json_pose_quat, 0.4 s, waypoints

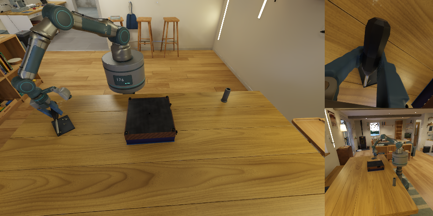R 508 -353 813, -20 19 -96, -24 94 23, 31. Base. Camera 1224 226 1467, -74 7 -67, 7 100 2
{"arm": {"position": [0.508, -0.353, 0.813], "rotation": [0.086, 0.131, -0.982, -0.108], "gripper": 0.031}, "base": [0.000, 0.000, 0.000]}

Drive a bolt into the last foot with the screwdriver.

{"arm": {"position": [0.510, -0.350, 0.821], "rotation": [0.115, 0.072, -0.958, -0.253], "gripper": 0.000}, "base": [0.000, 0.001, -0.001]}
